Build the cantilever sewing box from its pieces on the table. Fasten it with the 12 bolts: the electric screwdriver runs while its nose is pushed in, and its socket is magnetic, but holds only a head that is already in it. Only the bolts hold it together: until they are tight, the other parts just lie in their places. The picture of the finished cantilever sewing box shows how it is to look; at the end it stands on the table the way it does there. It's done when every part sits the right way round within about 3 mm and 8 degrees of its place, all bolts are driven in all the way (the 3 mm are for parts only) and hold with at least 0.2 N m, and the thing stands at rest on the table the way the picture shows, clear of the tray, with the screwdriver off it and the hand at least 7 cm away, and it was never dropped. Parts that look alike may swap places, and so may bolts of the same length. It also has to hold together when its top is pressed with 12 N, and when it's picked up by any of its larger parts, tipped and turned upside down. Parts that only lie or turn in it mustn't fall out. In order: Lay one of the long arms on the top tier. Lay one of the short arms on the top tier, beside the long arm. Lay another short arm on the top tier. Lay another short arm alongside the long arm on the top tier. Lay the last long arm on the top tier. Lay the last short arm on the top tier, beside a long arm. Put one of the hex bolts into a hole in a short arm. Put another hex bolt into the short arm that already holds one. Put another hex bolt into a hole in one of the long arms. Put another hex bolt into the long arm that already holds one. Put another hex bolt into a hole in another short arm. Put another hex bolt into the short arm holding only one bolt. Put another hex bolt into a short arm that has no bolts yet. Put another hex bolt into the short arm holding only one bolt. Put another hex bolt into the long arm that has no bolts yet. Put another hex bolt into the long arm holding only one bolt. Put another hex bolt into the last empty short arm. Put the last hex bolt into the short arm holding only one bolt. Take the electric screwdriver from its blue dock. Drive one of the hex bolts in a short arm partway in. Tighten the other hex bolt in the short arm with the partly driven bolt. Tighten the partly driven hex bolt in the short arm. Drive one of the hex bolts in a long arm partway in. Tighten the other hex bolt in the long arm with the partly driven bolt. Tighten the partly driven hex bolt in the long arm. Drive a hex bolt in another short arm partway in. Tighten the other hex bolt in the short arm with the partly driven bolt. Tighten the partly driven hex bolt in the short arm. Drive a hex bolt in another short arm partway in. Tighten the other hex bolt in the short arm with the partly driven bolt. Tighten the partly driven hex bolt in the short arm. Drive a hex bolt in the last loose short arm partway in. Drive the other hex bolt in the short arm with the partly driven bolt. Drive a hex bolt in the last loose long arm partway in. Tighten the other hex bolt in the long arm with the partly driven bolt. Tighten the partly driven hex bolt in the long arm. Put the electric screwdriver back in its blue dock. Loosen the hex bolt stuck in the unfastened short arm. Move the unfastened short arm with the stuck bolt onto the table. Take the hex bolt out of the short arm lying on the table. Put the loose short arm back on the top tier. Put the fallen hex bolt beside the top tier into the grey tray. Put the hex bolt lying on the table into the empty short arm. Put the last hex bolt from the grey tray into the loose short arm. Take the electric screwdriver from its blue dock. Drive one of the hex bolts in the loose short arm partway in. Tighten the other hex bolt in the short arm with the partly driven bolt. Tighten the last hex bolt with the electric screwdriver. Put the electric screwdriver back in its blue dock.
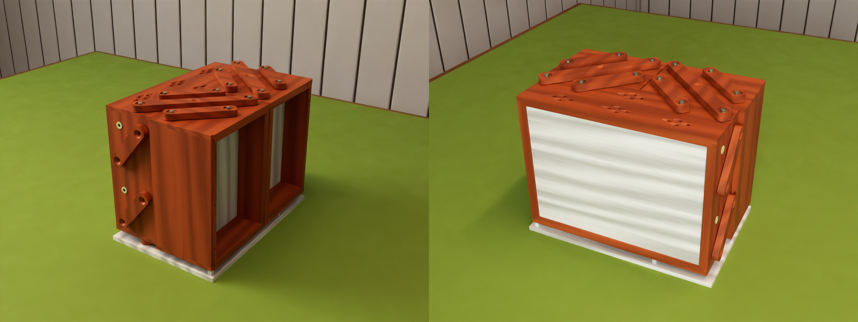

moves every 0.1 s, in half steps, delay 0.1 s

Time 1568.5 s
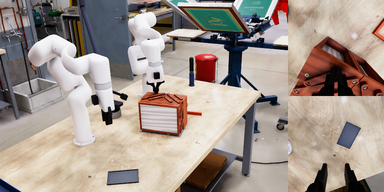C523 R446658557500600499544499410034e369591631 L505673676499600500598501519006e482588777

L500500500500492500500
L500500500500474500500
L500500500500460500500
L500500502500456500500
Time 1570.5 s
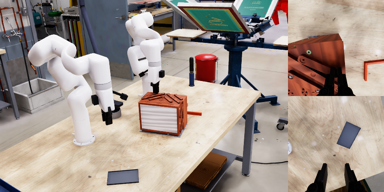C523 R446658557500600499544499410034e369591631 L505673676499600499546501589006e477589777

hold
hold
L500500500500496500500
L498500500500482500500
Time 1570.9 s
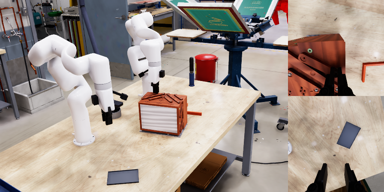C523 R446658557500600499544499410034e369591631 L505673676499600499543501590006e477589777

L498500500500466500500
L500498500500458500500
L500498500500454500500
L500498500500454500500
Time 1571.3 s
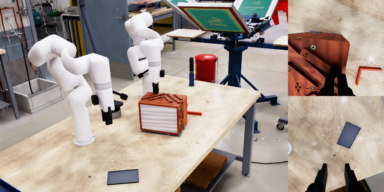C523 R446658557500600499544499410034e369591631 L505673676499600499525501597006e476589777

L500498500502458500500
L500498500502474500500
hold
hold
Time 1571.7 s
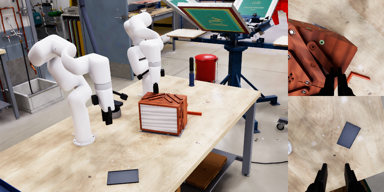C523 R446658557500600499544499410034e369591631 L505673676499600500498500600006e474590776

hold
L502498502500498500500
L502500502500484500500
L500500500500468500500
